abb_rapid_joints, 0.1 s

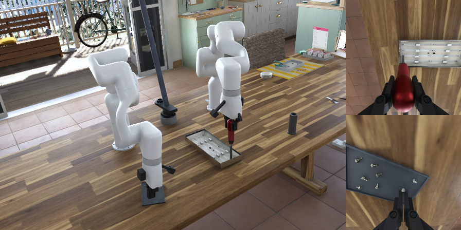R joints -15 20 6 126 -18 35 -81, 532 -428 41, -1 -15 -99, 100 -6 0, 2. L joints 28 24 8 88 -3 67 -58, 550 0 210, 0 -1 -100, -100 6 0, 35. Camera 1476 -857 920, -76 46 -46, 55 83 -8
T_ROB_R: MoveAbsJ [-15.2,19.8,5.8,126.1,-18.5,34.5,-80.7], vmax, fine, tool0;
T_ROB_R: g_MoveTo 1.9;
T_ROB_L: MoveAbsJ [27.7,24.1,7.5,88.3,-2.7,67.5,-58.0], vmax, fine, tool0;
T_ROB_L: g_MoveTo 34.7;

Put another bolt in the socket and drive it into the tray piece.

T_ROB_R: MoveAbsJ [-17.0,16.3,8.5,128.9,-12.8,34.7,-83.5], vmax, fine, tool0;
T_ROB_R: g_MoveTo 0.5;
T_ROB_L: MoveAbsJ [27.4,23.9,7.6,88.7,-2.4,67.2,-58.3], vmax, fine, tool0;
T_ROB_L: g_MoveTo 0.0;
